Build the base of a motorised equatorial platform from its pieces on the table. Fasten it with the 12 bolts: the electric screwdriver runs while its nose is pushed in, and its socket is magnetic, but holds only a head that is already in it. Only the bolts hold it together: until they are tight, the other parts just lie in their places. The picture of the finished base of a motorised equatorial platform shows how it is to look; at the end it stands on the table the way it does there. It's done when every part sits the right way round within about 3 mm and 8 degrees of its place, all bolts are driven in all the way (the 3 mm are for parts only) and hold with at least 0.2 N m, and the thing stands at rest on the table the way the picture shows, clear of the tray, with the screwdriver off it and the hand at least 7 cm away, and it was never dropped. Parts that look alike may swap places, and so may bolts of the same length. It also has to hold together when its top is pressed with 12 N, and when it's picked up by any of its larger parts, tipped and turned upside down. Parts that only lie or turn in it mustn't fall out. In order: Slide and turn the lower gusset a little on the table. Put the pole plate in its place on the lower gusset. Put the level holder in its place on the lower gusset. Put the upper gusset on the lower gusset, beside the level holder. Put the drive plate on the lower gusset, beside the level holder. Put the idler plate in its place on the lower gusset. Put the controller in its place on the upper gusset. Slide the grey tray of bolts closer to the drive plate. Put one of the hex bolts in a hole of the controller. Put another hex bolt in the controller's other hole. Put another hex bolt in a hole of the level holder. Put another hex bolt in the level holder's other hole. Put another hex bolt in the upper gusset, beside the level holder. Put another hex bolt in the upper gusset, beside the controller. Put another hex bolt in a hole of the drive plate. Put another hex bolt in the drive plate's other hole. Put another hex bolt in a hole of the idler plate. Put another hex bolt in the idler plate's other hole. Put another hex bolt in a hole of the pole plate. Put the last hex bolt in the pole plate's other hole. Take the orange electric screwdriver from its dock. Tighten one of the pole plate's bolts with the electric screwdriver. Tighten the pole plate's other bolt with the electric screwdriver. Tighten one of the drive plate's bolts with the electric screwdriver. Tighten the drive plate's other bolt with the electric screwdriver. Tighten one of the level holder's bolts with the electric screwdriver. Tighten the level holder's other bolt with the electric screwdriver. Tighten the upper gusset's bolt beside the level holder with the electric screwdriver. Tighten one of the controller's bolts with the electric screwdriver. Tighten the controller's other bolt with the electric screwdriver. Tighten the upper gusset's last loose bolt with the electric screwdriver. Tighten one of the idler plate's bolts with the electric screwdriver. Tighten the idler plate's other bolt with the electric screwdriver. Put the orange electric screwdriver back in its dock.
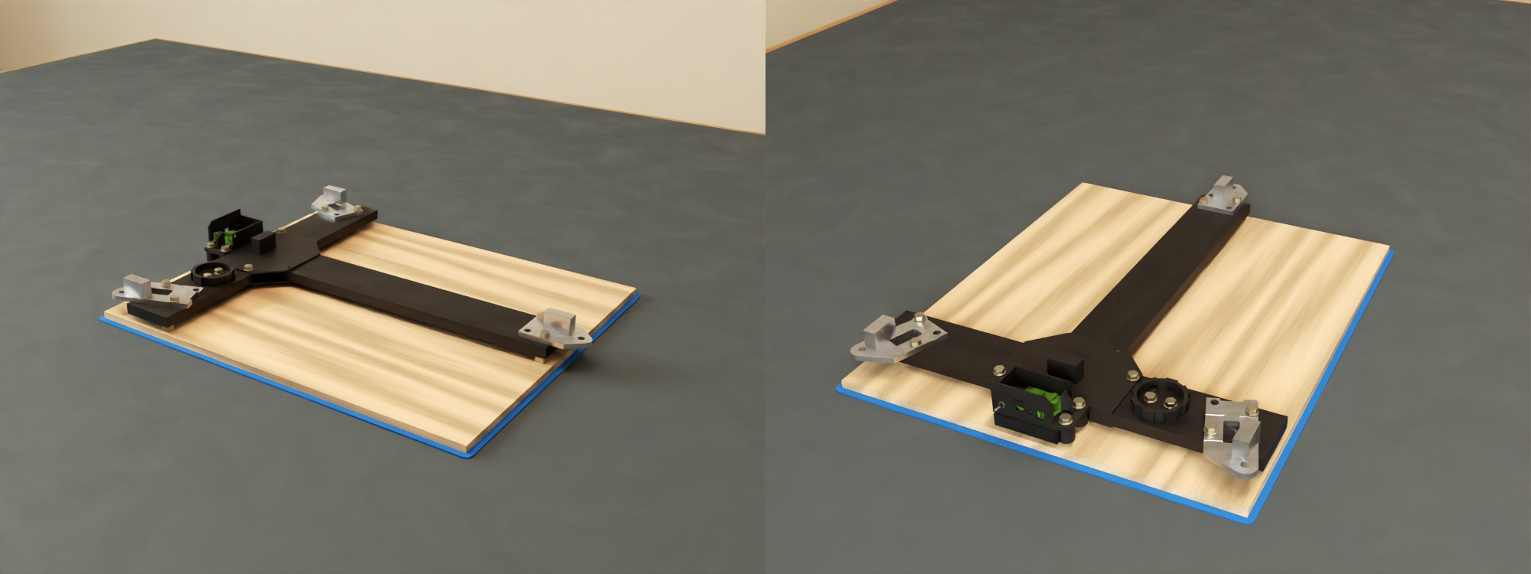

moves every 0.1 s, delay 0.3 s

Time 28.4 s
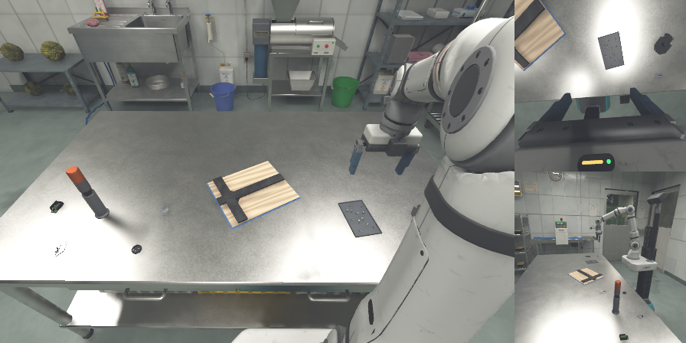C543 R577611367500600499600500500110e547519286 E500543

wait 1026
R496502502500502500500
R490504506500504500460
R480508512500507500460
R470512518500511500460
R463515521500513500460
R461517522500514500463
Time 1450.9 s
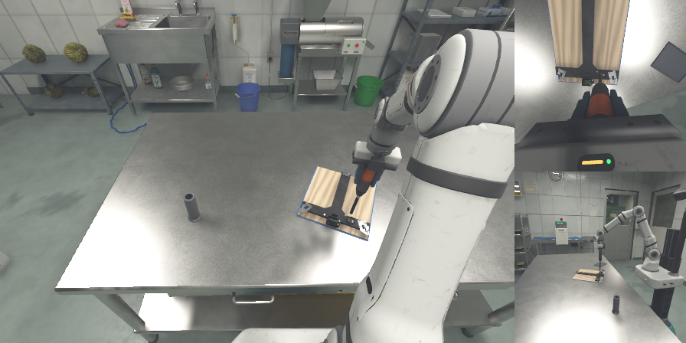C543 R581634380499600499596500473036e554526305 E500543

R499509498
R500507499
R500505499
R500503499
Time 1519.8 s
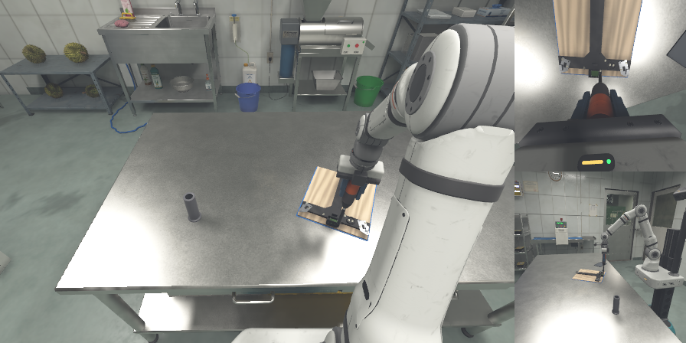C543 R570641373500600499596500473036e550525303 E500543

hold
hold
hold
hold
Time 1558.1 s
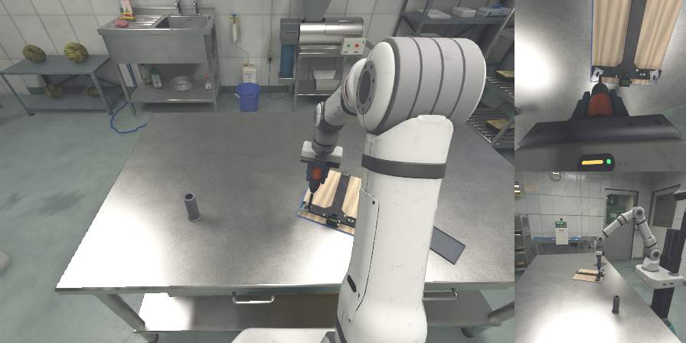C543 R548642390500600499596500473036e542530314 E500543

hold
R500503500
hold
hold
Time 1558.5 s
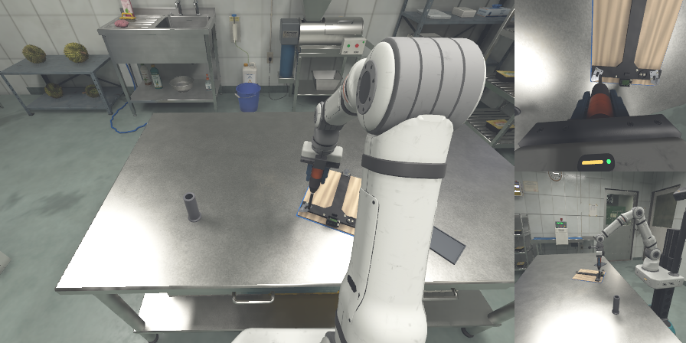C543 R548642390500600499596500473036e542530314 E500543

hold
R500503500
hold
hold
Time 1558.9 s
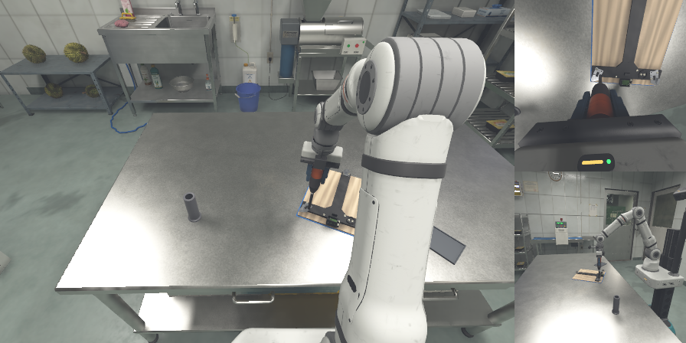C543 R548642390500600499596500473036e542530314 E500543

hold
R500503500
hold
hold
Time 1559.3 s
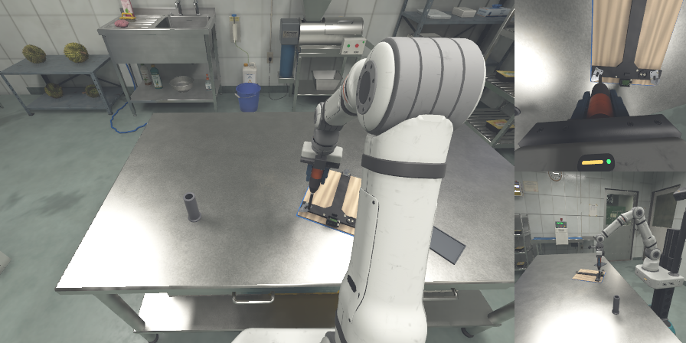C543 R548642390500600499596500473036e542530314 E500543

hold
R500503500
hold
hold
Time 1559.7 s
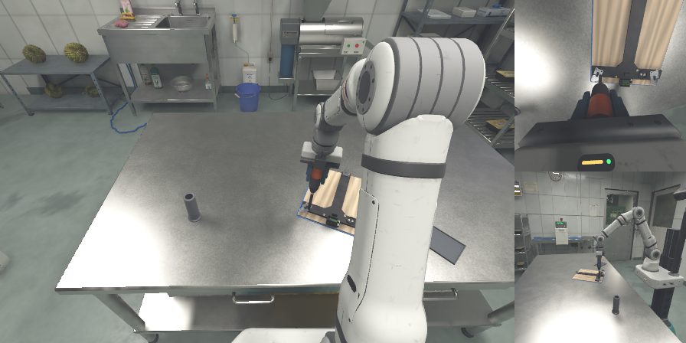C543 R548642390500600499596500473036e542530315 E500543

hold
hold
hold
hold
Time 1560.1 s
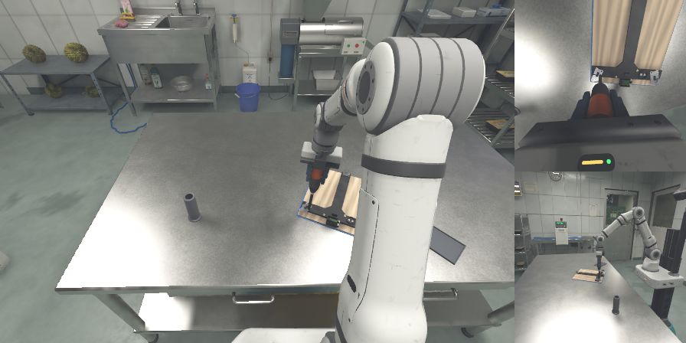C543 R548642390500600499596500473036e542530315 E500543

hold
hold
hold
hold
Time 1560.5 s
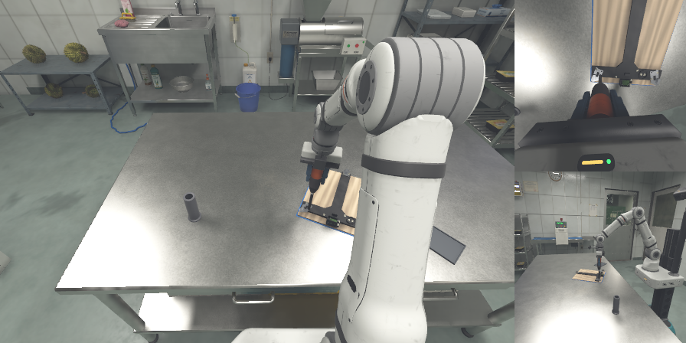C543 R548642390500600499596500473036e542530315 E500543

hold
hold
R500501501
R500498501
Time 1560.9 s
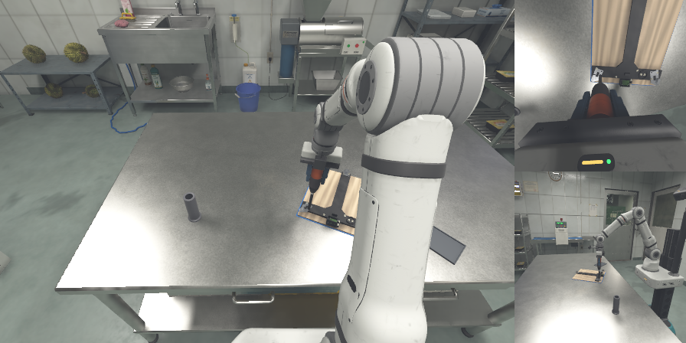C543 R548642390500600499596500473036e542530315 E500543

R500493500
R500488500
R500483502
R500484505
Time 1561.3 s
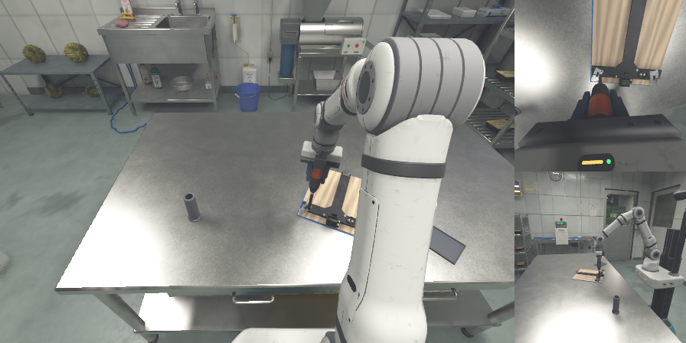C543 R548642390500600498596500473036e542530314 E500543

R499487512
R498490517
R498494516
R500498512
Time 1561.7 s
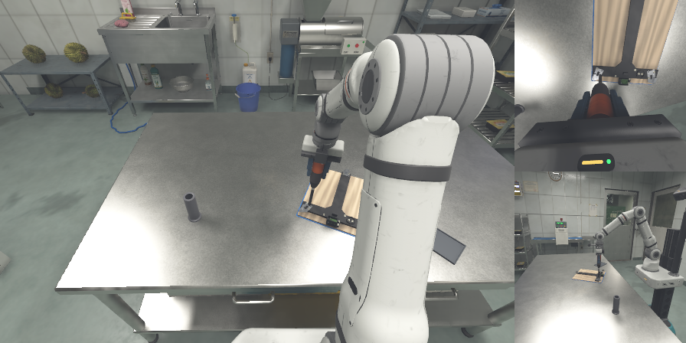C543 R548636391500600499596500473036e542529312 E500543

R500499506
hold
hold
hold
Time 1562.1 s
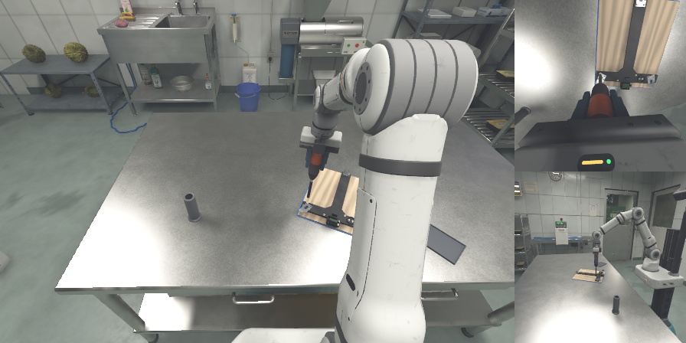C543 R547634398500600499596500473036e542531316 E500543

hold
hold
hold
hold
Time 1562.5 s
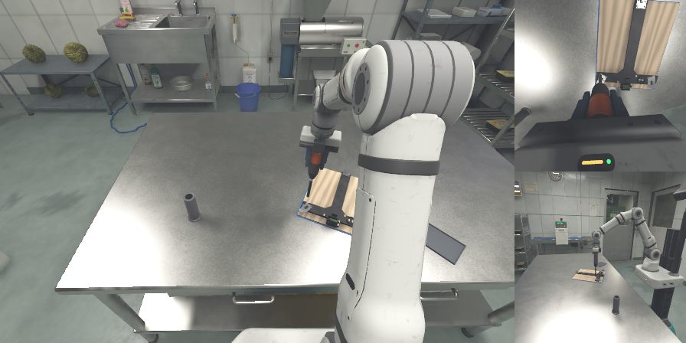C543 R547634398500600499596500473036e542531316 E500543

hold
hold
hold
hold
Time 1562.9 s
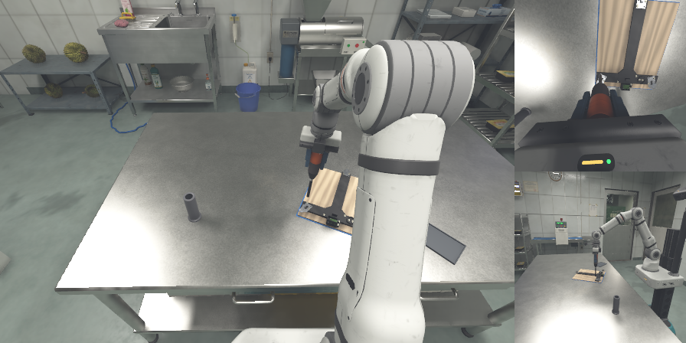C543 R547634398500600499596500473036e542531316 E500543

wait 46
R500502498
R500505497
R500508497
R500509497
R499508497
R499506498
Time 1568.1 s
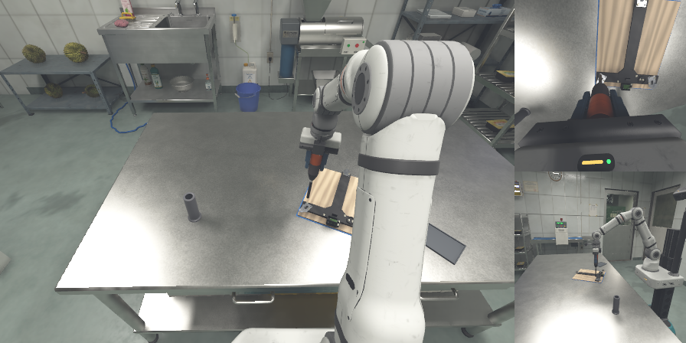C543 R547635398500600499596500473036e542531316 E500543

R500504500
R500503500
R500503500
R500505500
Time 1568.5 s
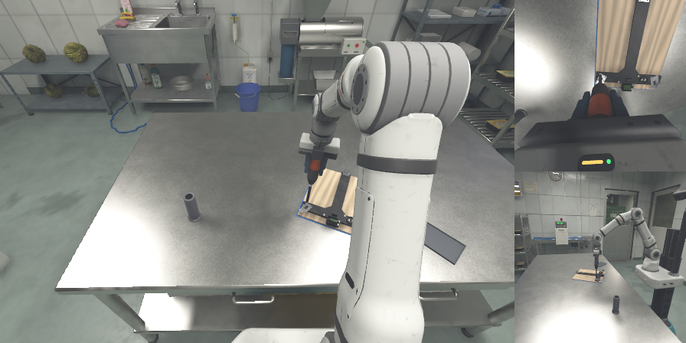C543 R547640397500600499596500473036e542532318 E500543

R500505500
R500505500
R500505499
hold
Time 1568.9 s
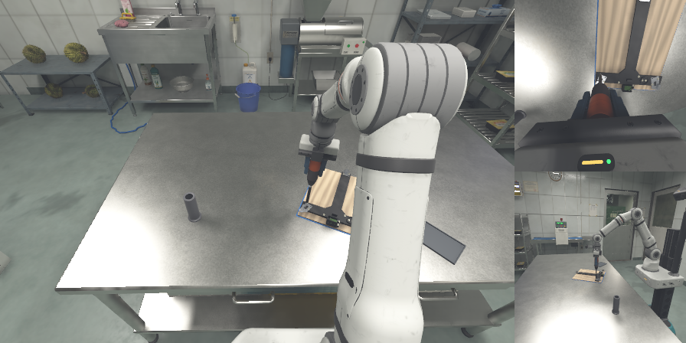C543 R547641397500600499596500473036e542532318 E500543

R499505499
hold
hold
hold
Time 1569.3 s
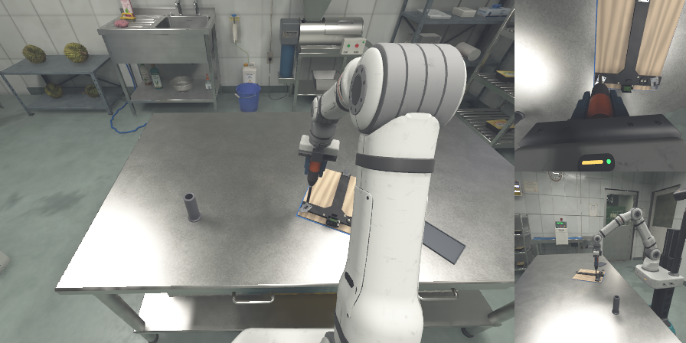C543 R547641397501600499596499473036e542532319 E500543

hold
hold
hold
hold
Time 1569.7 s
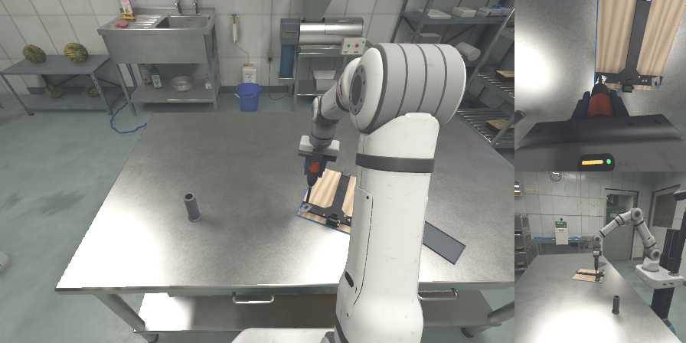C543 R547641397500600499596500473036e542532319 E500543

R500504500
hold
hold
hold
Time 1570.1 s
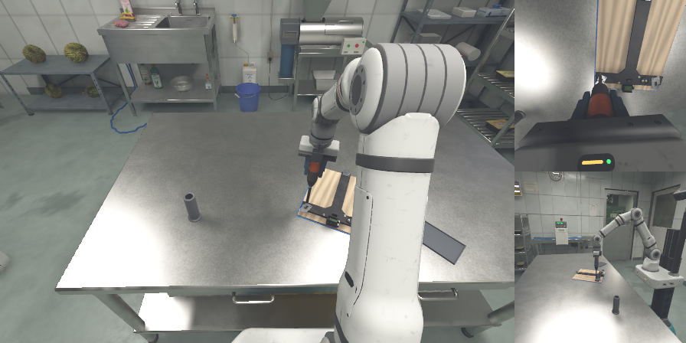C543 R547641397500600499596500473036e542532319 E500543

hold
hold
hold
hold
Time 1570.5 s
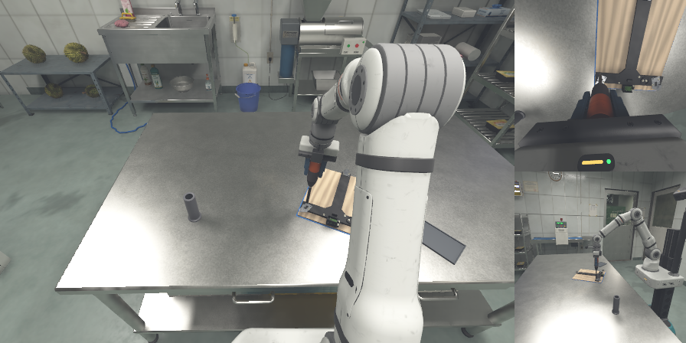C543 R547641397500600499596500473036e542532319 E500543

hold
hold
R500504500
hold
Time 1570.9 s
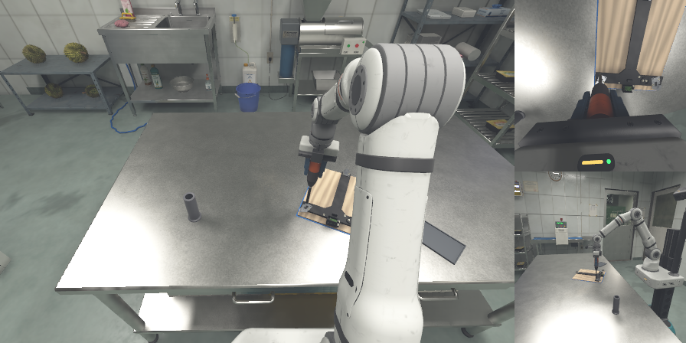C543 R547641397500600499596500473036e542532319 E500543

hold
hold
hold
hold
